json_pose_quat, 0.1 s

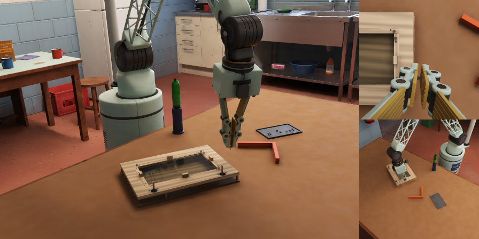R 190 -676 103, -3 17 -99, 100 -6 -4, 6. Base. Camera -254 -1656 574, 26 90 -35, 95 -30 -5
{"arm": {"position": [0.190, -0.676, 0.103], "rotation": [0.071, -0.727, -0.681, -0.047], "gripper": 0.006}, "base": [0.000, 0.000, 0.000]}

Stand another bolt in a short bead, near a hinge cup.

{"arm": {"position": [0.155, -0.703, 0.102], "rotation": [0.019, -0.739, -0.673, -0.002], "gripper": 0.000}}
